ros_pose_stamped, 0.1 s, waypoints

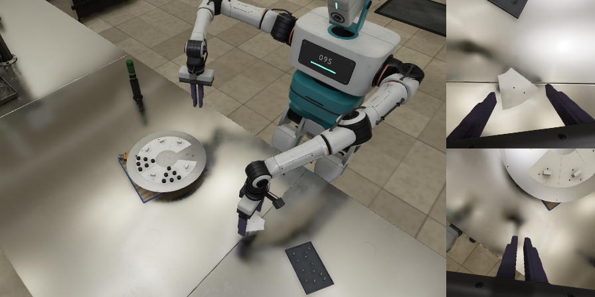R 400 -381 128, 0 0 -100, 51 -86 0, 13. L 624 97 36, 2 0 -100, 99 17 2, 100. Base. Camera 1085 381 1025, -49 -44 -76, -68 73 1
right_pose: {position: {x: 0.3998, y: -0.3812, z: 0.1284}, orientation: {x: 0.964, y: 0.267, z: -0.001, w: 0.002}}
right_gripper: {position: 0.0128}
left_pose: {position: {x: 0.6236, y: 0.0971, z: 0.0361}, orientation: {x: 0.644, y: 0.765, z: 0.008, w: 0.007}}
left_gripper: {position: 0.1001}
base: {forward: 0.0000, left: 0.0000, turn_left: 0.000}

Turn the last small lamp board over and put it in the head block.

right_pose: {position: {x: 0.4003, y: -0.3813, z: 0.1289}, orientation: {x: 0.964, y: 0.266, z: -0.001, w: 0.001}}
left_pose: {position: {x: 0.6222, y: 0.0985, z: 0.0181}, orientation: {x: 0.644, y: 0.765, z: 0.007, w: 0.007}}
